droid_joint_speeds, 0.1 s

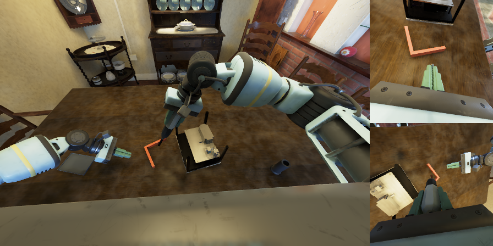R joints 98 23 -75 104 -91 79 -100, 433 22 295, 0 42 -91, 0 91 42, 33. L joints 69 63 -81 93 121 -50 96, 427 256 71, -1 -71 -70, -100 0 0, 2. Torso joints 476. Base. Camera 142 -4 632, 64 -4 -77, -6 -100 0

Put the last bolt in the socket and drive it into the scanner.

[-0.06, -0.28, -0.17, -0.12, -0.18, -0.39, 0.14, 0.80, 0.00, 0.01, 0.01, 0.00, 0.01, 0.00, -0.01, 1.00, -0.002, 0.000, 0.000, 0.00]
